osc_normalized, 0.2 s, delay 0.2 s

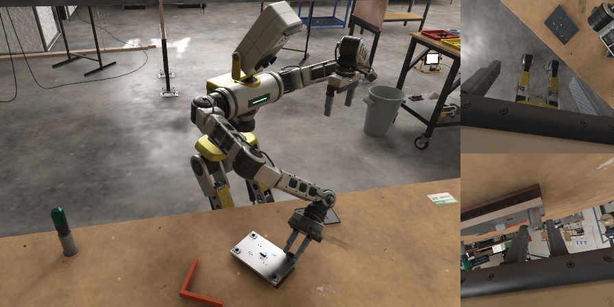R 545 -258 66, 15 -86 -49, 99 13 7, 29. L 392 98 400, 1 0 -100, 0 -100 0, 110. Base. Camera 944 -883 925, -62 55 -57, 65 76 2

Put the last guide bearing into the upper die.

[0.000, 0.000, 0.000, 0.000, 0.007, 0.001, 1.00, 0.000, 0.000, 0.000, 0.000, 0.000, 0.000, -1.00, 0.000, 0.000, 0.000]
